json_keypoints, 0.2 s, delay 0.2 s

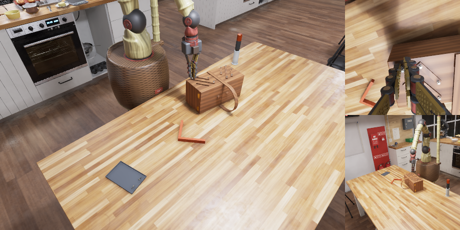R 391 86 945, 9 -3 -100, 31 95 0, 6. Base. Camera 1090 -684 1587, -55 49 -67, 68 73 -2
{"arm": {"points": [379.8, 89.9, 1064.1, 386.7, 73.7, 944.7, 394.7, 98.2, 944.6]}, "base": [0.0, 0.0, 0.000]}

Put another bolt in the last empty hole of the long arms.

{"arm": {"points": [379.3, 89.3, 1059.8, 387.2, 76.1, 940.4, 393.4, 95.1, 940.3]}}
